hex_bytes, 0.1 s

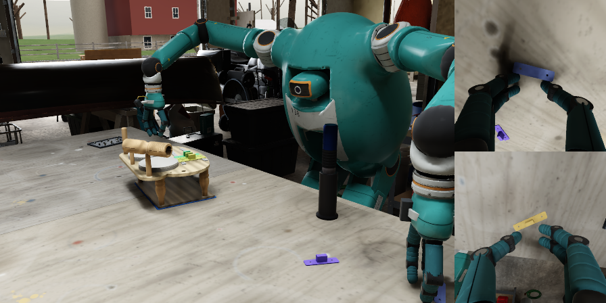R -270 322 1472, 0 100 0, -77 0 64, 27, tips 0 -23 146, 12 22 147, -12 22 147. L 286 362 540, 0 100 0, -27 0 -96, 33, tips 0 26 145, 12 -25 147, -12 -24 147. Base. Camera 383, -1 26 96, 100 3 0

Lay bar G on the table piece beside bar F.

800800800800800800C9180080080080080080080080080083180D7F5800800800BCE800800800800800800800800800800800800
